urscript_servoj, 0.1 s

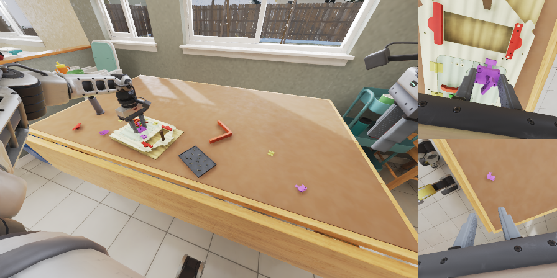R joints 114 49 -95 98 -73 101 -28, 439 -232 281, 0 0 -100, 98 -21 0, 39. L joints 98 57 -121 55 -71 73 -105, 501 506 74, 0 -2 -100, -99 15 0, 39. Torso joints 352. Base. Head 20 42. Camera 119 28 472, 70 25 -67, 34 -94 0
servoj([1.9845, 0.8565, -1.6502, 1.7061, -1.2695, 1.7653, -0.4872]) # right
rq_move(164) # right
servoj([1.7110, 0.9927, -2.1111, 0.9590, -1.2373, 1.2813, -1.8311]) # left
rq_move(166) # left
set_torso([0.352])
set_base([0.000, 0.000, 0.0000])
set_head([0.3419, 0.7321])

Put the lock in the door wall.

servoj([1.9854, 0.8558, -1.6494, 1.7054, -1.2687, 1.7663, -0.4876]) # right
servoj([1.6647, 0.9806, -2.1089, 0.9311, -1.2415, 1.2414, -1.8221]) # left
rq_move(188) # left
set_base([0.000, 0.000, -0.0002])
